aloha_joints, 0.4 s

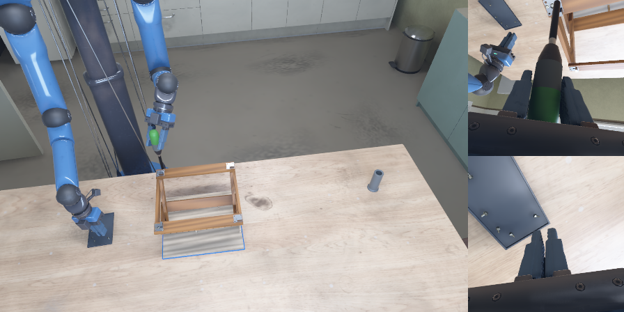R joints 9 13 66 12 -71 23, 537 -241 837, 17 18 -97, 55 80 24, 8. L joints -10 -3 127 25 -91 -32, 472 53 1110, 42 -50 -76, 76 64 -1, 38. Torso joints 832. Base. Camera 1428 -93 2051, -60 29 -74, 46 89 -3
[-0.168, -0.048, 2.216, 0.439, -1.588, -0.558, 0.40, 0.154, 0.231, 1.147, 0.215, -1.236, 0.404, 0.08, 0.832, 0.000, 0.000, 0.000]

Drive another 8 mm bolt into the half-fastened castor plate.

[-0.168, -0.048, 2.218, 0.439, -1.590, -0.557, 0.30, 0.139, 0.130, 1.159, -0.025, -0.928, 0.173, 0.09, 0.832, 0.000, 0.000, 0.000]
